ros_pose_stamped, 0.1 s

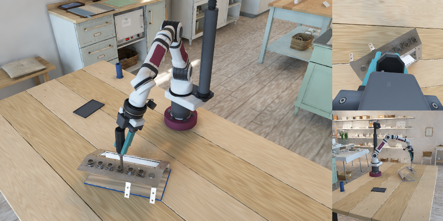R 485 147 250, 30 -19 -93, -9 -98 17, 28. Camera 838 678 850, -59 -55 -59, -68 73 0
pose: {position: {x: 0.4850, y: 0.1467, z: 0.2495}, orientation: {x: 0.983, y: -0.031, z: 0.157, w: 0.094}}
gripper: {position: 0.0279}

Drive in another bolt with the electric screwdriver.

pose: {position: {x: 0.4889, y: 0.1588, z: 0.2504}, orientation: {x: 0.981, y: -0.026, z: 0.159, w: 0.104}}
gripper: {position: 0.0000}
